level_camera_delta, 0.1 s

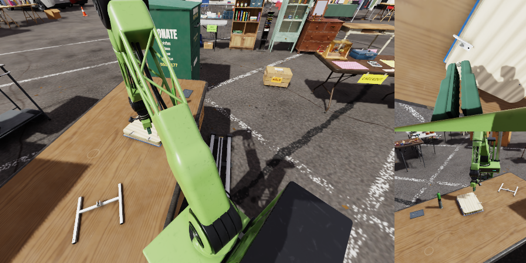R -308 693 678, 1 100 0, -41 1 91, 6. Base. Camera 790, 0 71 71, 100 0 0

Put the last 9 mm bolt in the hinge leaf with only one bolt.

R499510505497511510499
